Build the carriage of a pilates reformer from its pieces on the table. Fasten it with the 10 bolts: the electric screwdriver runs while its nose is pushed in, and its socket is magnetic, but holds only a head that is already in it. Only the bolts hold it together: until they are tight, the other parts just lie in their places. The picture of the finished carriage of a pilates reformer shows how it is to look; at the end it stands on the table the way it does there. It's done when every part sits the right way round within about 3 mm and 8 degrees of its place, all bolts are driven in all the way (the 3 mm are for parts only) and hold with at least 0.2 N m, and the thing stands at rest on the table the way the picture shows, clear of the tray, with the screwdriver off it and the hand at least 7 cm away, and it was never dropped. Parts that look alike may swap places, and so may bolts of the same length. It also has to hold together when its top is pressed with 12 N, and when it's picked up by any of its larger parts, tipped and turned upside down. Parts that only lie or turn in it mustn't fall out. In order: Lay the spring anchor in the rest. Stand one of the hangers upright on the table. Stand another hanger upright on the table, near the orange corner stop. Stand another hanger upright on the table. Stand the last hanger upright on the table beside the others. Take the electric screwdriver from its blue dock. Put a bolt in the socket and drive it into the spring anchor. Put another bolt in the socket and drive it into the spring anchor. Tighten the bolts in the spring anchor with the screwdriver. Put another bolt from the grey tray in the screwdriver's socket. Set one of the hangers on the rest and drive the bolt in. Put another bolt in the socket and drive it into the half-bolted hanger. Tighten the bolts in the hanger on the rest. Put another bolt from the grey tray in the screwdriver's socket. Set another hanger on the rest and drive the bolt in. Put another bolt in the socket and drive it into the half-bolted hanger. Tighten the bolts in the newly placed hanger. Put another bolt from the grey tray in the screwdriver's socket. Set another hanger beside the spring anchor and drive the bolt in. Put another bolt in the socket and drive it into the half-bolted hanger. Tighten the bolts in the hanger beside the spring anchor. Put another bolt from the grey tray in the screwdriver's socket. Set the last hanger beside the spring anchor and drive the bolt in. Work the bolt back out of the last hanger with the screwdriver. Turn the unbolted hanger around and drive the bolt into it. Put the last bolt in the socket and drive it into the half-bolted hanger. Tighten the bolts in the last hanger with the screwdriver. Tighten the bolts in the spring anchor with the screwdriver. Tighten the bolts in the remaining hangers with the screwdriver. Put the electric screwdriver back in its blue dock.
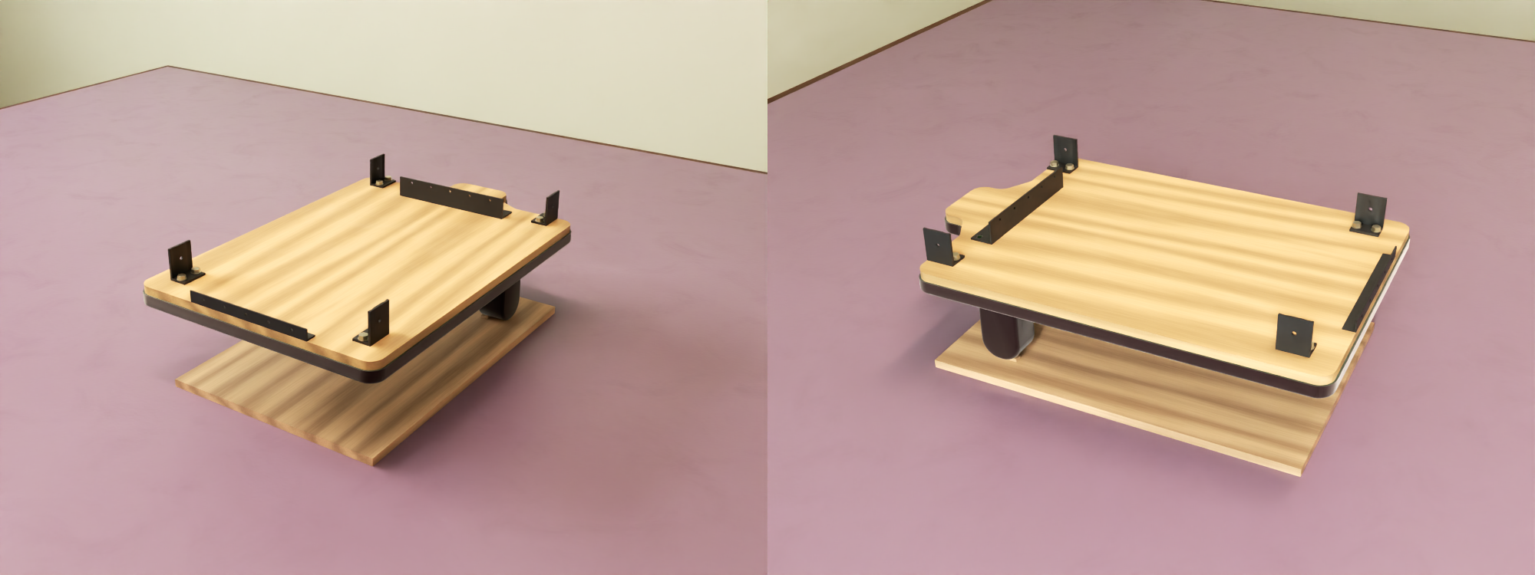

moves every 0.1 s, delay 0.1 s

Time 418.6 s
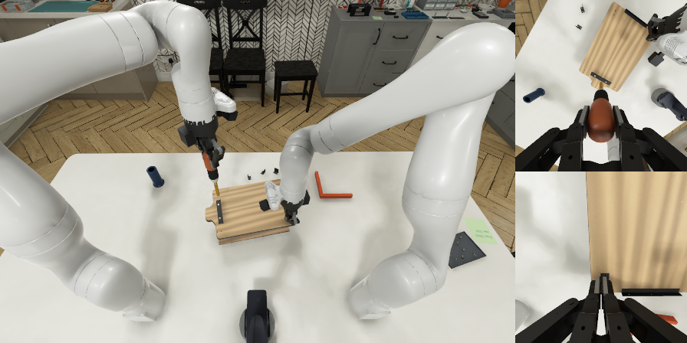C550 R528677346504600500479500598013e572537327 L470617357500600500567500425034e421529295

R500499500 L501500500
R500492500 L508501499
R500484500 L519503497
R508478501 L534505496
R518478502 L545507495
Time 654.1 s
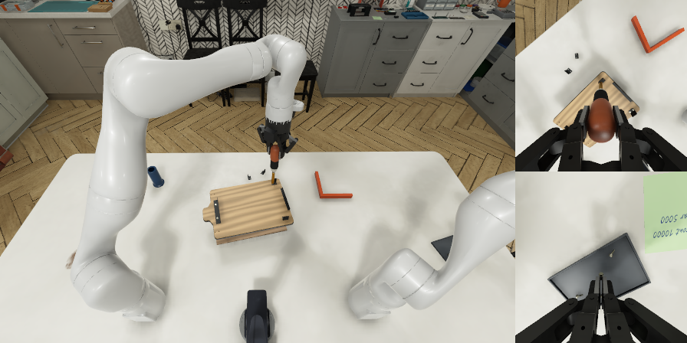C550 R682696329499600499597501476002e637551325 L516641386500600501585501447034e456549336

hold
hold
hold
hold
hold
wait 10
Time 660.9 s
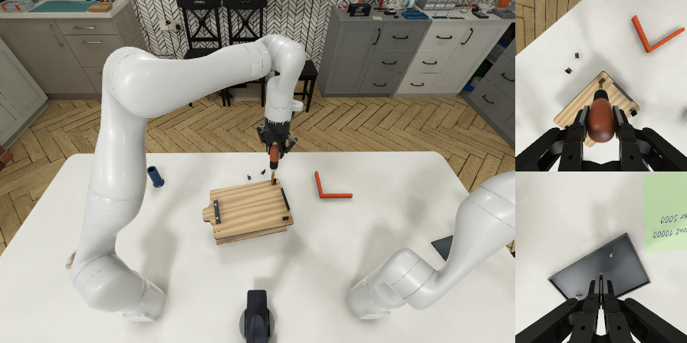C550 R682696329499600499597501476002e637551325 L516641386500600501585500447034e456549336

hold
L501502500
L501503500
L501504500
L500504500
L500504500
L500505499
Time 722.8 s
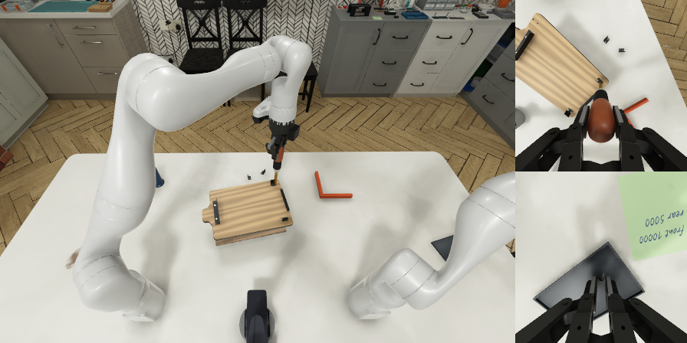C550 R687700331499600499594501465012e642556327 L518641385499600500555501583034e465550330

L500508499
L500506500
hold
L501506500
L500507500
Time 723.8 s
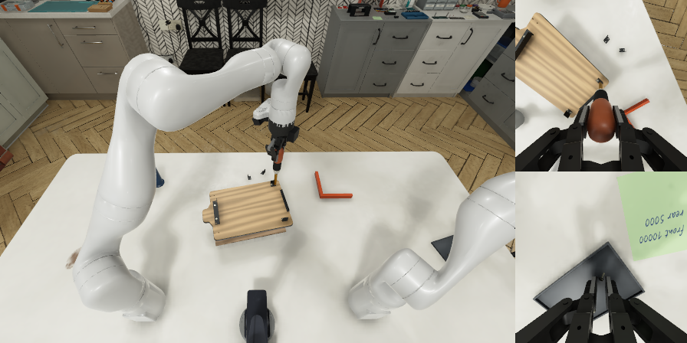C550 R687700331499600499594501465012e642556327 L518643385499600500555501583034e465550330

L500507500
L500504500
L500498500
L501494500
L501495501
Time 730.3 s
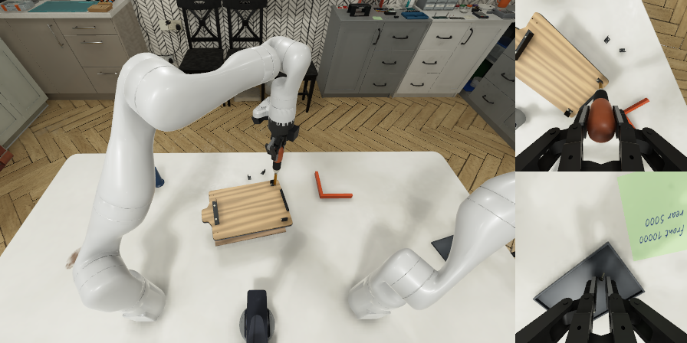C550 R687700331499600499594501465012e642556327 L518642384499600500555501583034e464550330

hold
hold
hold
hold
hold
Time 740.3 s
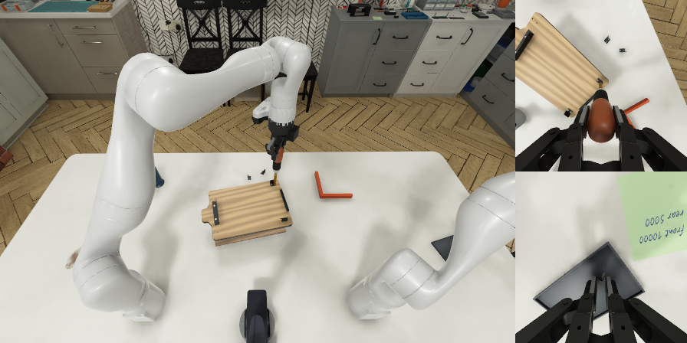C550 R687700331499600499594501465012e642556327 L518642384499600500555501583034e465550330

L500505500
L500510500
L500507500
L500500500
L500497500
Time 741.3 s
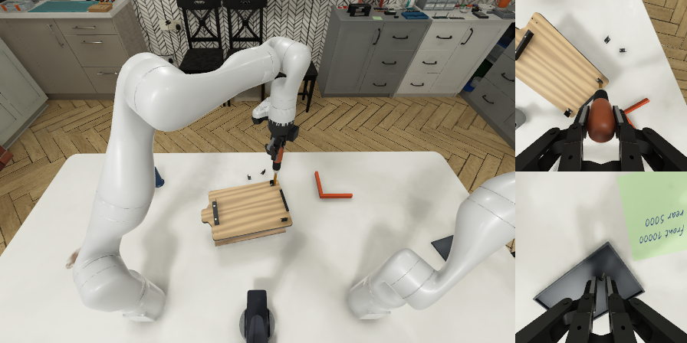C550 R687700331499600499594501465012e642556327 L518642384499600500555501583034e464550329

hold
hold
hold
hold
hold
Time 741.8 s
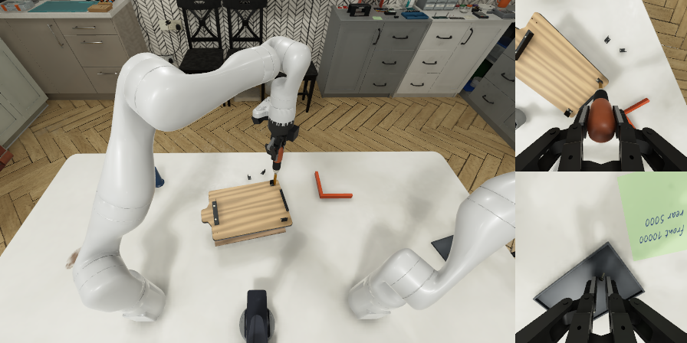C550 R687700331499600499594501465012e642556327 L518642384499600500555501583034e464550329

hold
hold
hold
hold
hold
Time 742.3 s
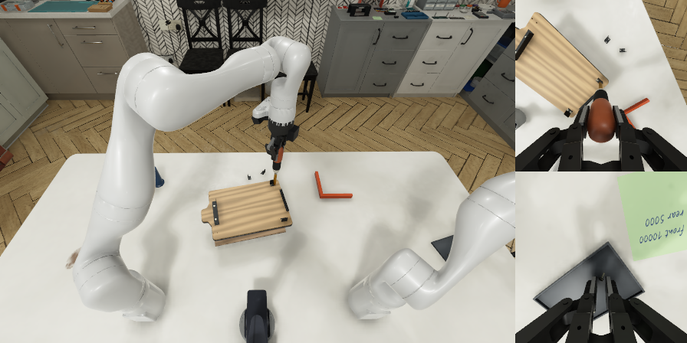C550 R687700331499600499594501465012e642556327 L518642384499600500555501583034e464550329

hold
hold
hold
hold
hold
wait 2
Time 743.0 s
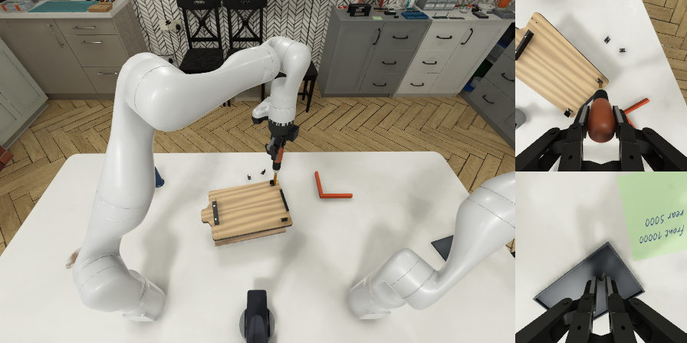C550 R687700331499600499594501465012e642556327 L518642384499600500555501583034e464550329

hold
hold
L500501500
L500507500
L500511500
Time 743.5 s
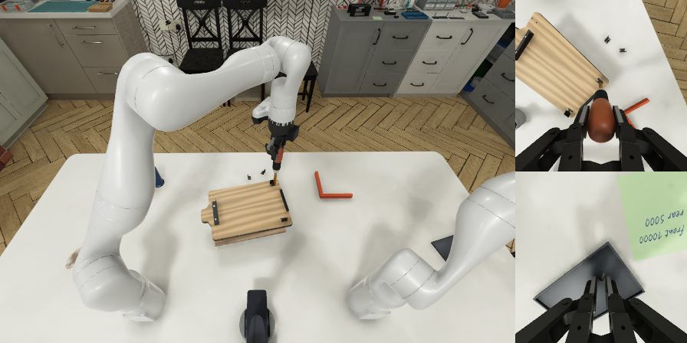C550 R687700331499600499594501465012e642556327 L518642384499600500555501583034e464550329

L500505500
L500498500
L500497500
hold
L500499500
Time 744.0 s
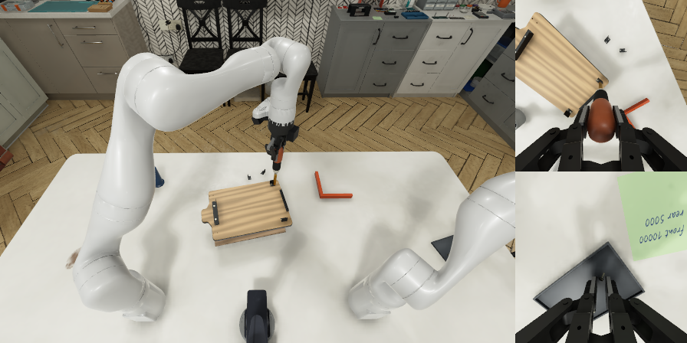C550 R687700331499600499594501465012e642556327 L518642384499600500555501583034e464550329

hold
hold
hold
hold
hold
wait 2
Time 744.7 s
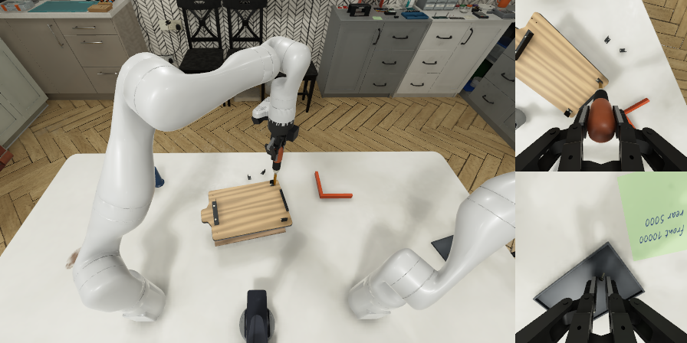C550 R687700331499600499594501465012e642556327 L518642384499600500555501583034e464550329

hold
hold
hold
hold
hold
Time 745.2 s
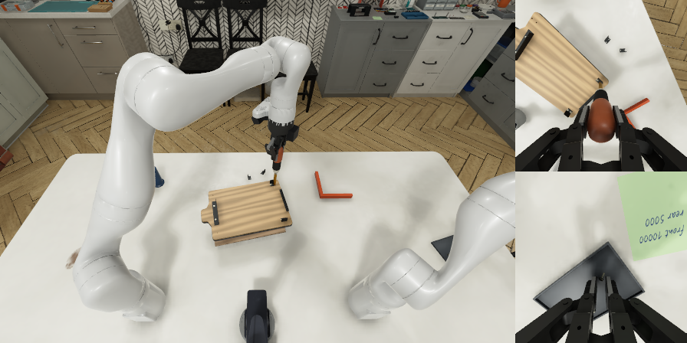C550 R687700331499600499594501465012e642556327 L518642384499600500555501583034e464550329

hold
hold
hold
hold
hold
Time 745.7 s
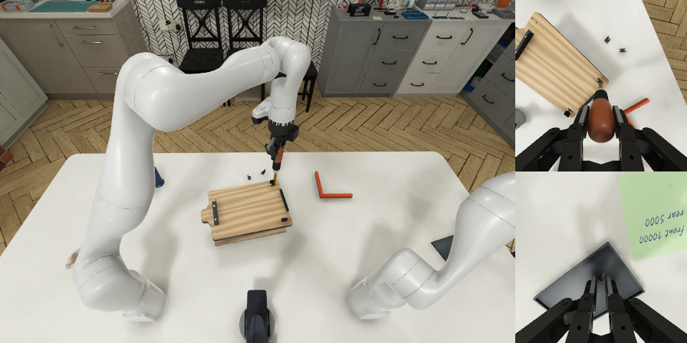C550 R687700331499600499594501465012e642556327 L518642384499600500555501583034e464550329

hold
hold
hold
hold
hold
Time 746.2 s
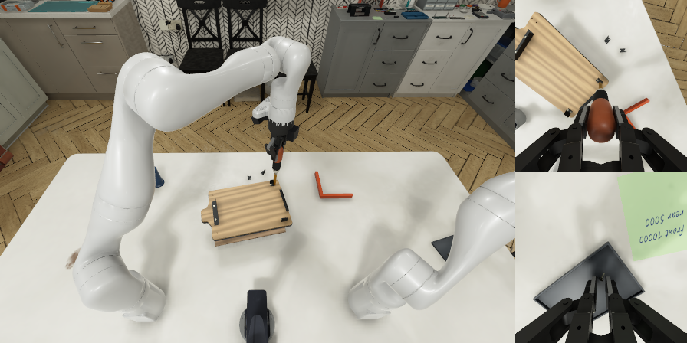C550 R687700331499600499594501465012e642556327 L518642384499600500555501583034e464550329

L500504500
L498510499500500499500
L498508499501500498500
L498500500
L500498500
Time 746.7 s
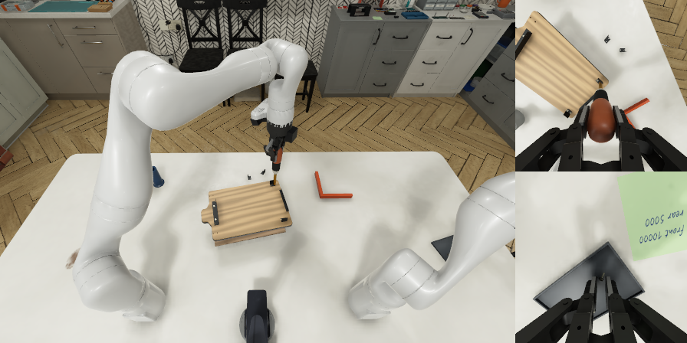C550 R687700331499600499594501465012e642556327 L517642384500600500555500583034e463549329

L500498500
hold
hold
L500499501
hold
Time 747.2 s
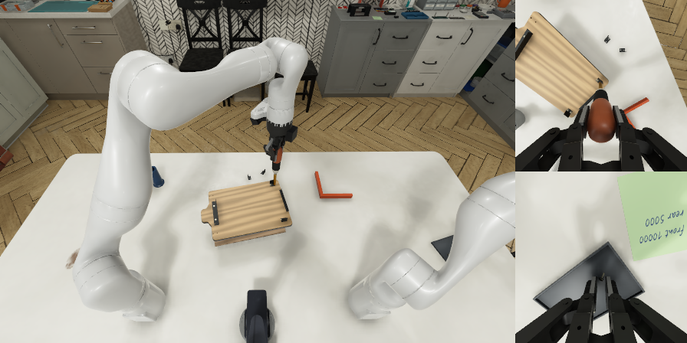C550 R687700331499600499594501465012e642556327 L517642384500600500555500583034e463548329

hold
hold
hold
hold
hold
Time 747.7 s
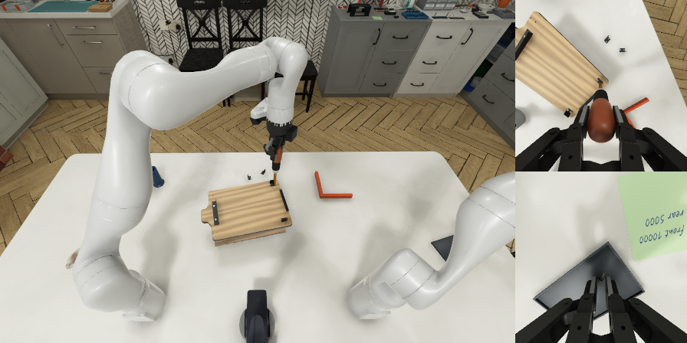C550 R687700331499600499594501465012e642556327 L517642384500600500555500583034e463549329

hold
hold
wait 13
L500501500
L500507500
L499511500
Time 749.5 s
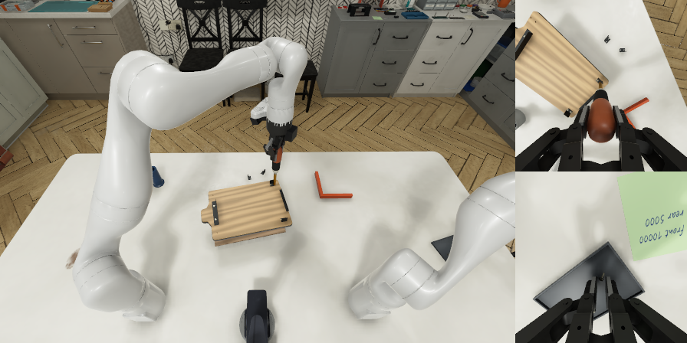C550 R687700331499600499594501465012e642556327 L517642384500600500555500583034e463549329

L500505500
L501498500
L501497500
L501499500
hold
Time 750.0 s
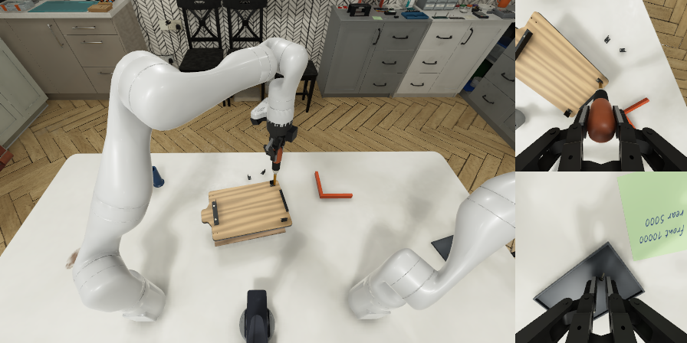C550 R687700331499600499594501465012e642556327 L517642384500600500555500583034e463549329

hold
hold
hold
hold
hold
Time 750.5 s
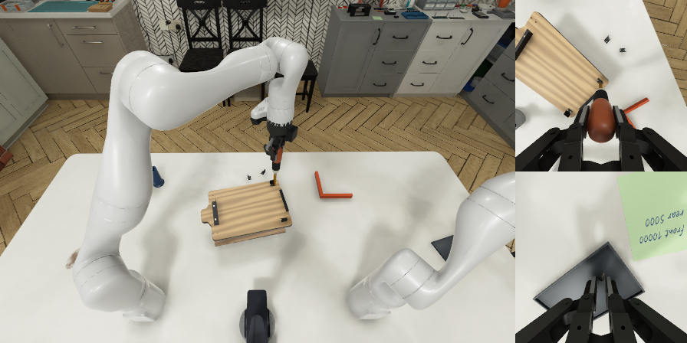C550 R687700331499600499594501465012e642556327 L517642384500600500555500583034e463549329

hold
hold
hold
hold
hold
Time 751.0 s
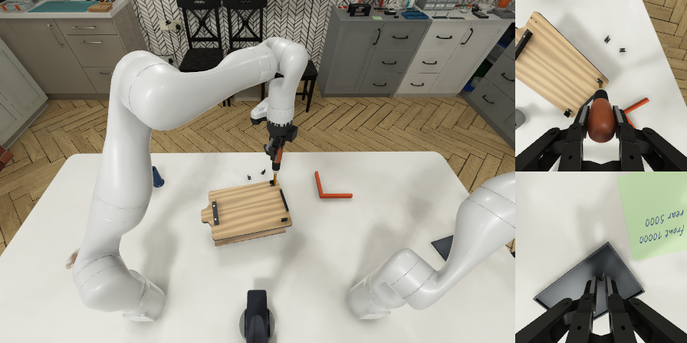C550 R687700331499600499594501465012e642556327 L517642384500600500555500583034e463549329

hold
hold
hold
hold
hold
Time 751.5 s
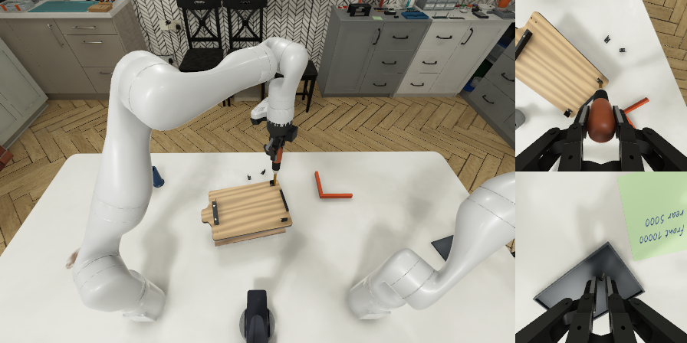C550 R687700331499600499594501465012e642556327 L517642384500600500555500583034e463549329

hold
hold
hold
hold
hold
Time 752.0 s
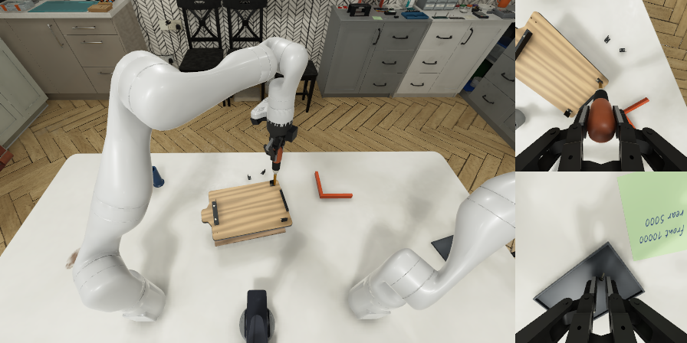C550 R687700331499600499594501465012e642556327 L517642384500600500555500583034e463549329

hold
hold
hold
hold
hold
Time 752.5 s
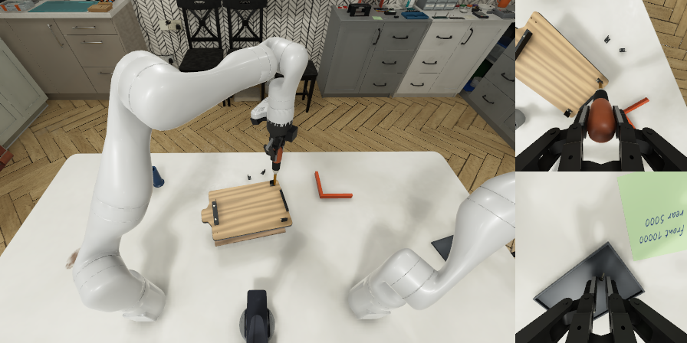C550 R687700331499600499594501465012e642556327 L517642384500600500555500583034e463549329

hold
hold
hold
hold
hold
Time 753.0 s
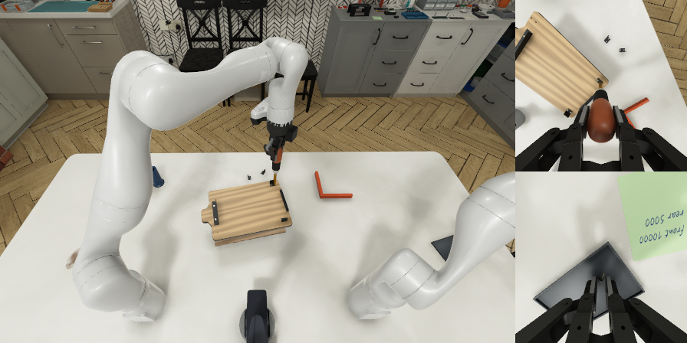C550 R687700331499600499594501465012e642556327 L517642384500600500555500583034e463549329

hold
hold
hold
hold
hold
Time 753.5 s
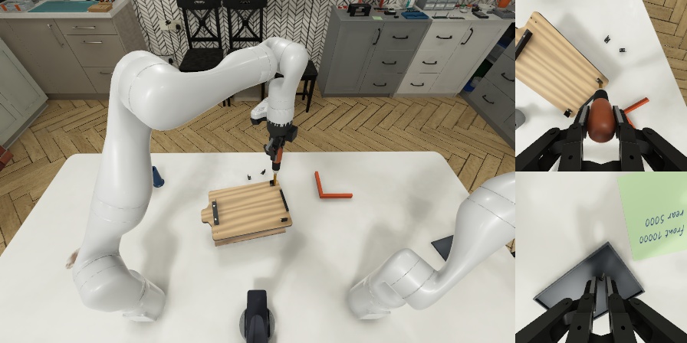C550 R687700331499600499594501465012e642556327 L517642384500600500555500583034e463549329

hold
hold
hold
hold
hold
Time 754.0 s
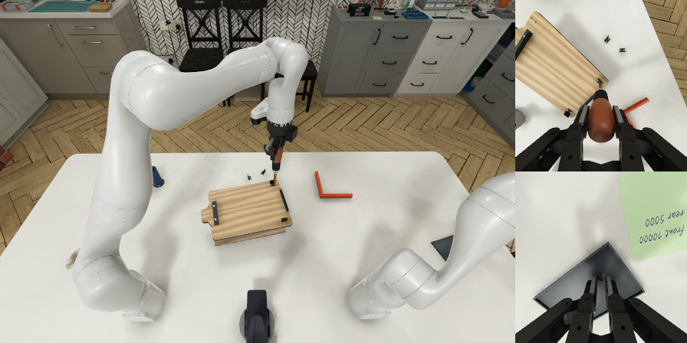C550 R687700331499600499594501465012e642556327 L517642384500600500555500583034e463549329

hold
hold
hold
hold
hold
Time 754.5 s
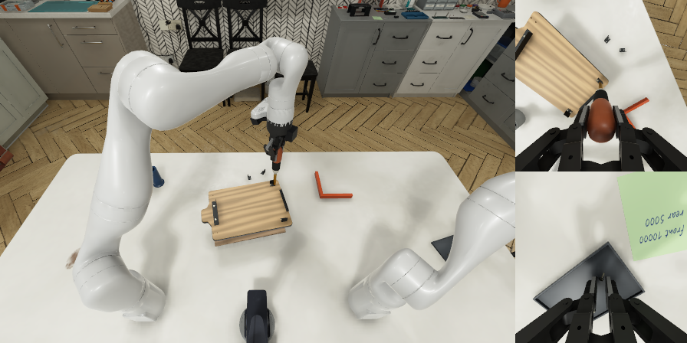C550 R687700331499600499594501465012e642556327 L517642384500600500555500583034e463549329

hold
hold
hold
hold
hold
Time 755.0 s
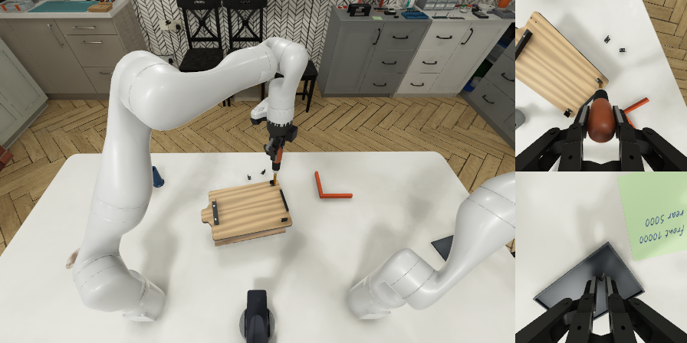C550 R687700331499600499594501465012e642556327 L517642384500600500555500583034e463549329

hold
hold
hold
hold
hold
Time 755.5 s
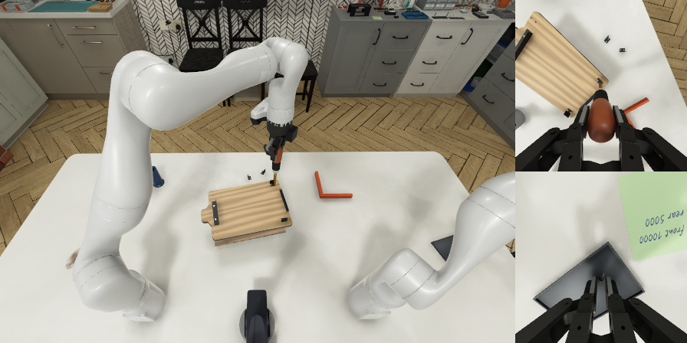C550 R687700331499600499594501465012e642556327 L517642384500600500555500583034e463549329

hold
hold
hold
hold
hold
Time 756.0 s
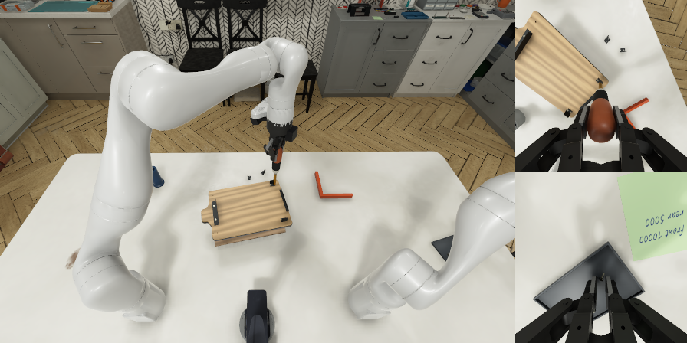C550 R687700331499600499594501465012e642556327 L517642384500600500555500583034e463549329

hold
hold
hold
hold
hold
